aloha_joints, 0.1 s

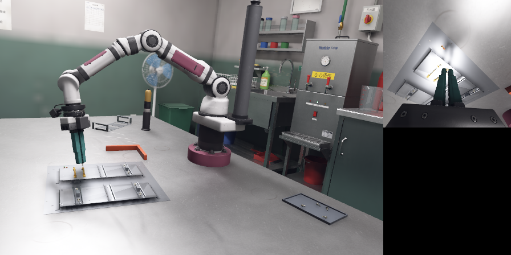R joints 10 58 70 -8 70 -153, 480 -46 40, -10 19 -98, -89 -45 0, 4. Camera 711 862 376, -57 -79 -22, -82 56 10
[0.181, 1.008, 1.219, -0.146, 1.230, -2.675, 0.06]

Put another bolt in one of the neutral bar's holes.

[0.173, 1.008, 1.232, -0.148, 1.205, -2.656, 0.00]
